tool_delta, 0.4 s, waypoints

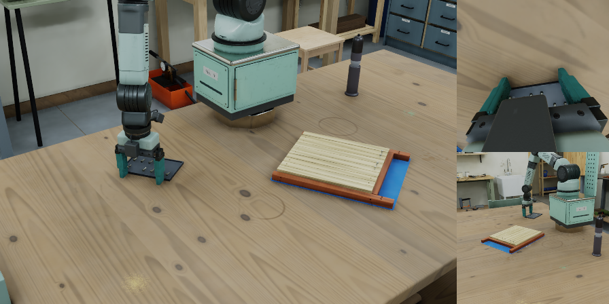R -226 765 1199, 0 100 -1, -95 0 32, 94. Camera 778, 0 50 87, 100 0 0

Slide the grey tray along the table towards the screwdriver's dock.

R482500501500499500500
